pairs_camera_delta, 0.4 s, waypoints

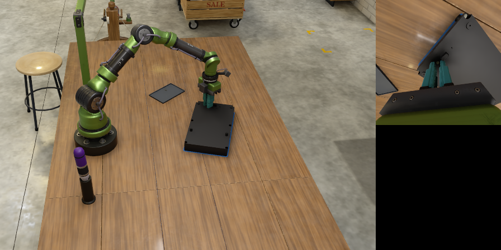R 89 -94 1911, -3 79 61, 66 47 -58, 12. Camera 1902, 3 -79 -61

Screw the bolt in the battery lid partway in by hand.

position x=+0 y=+0 z=+0 grip=-12
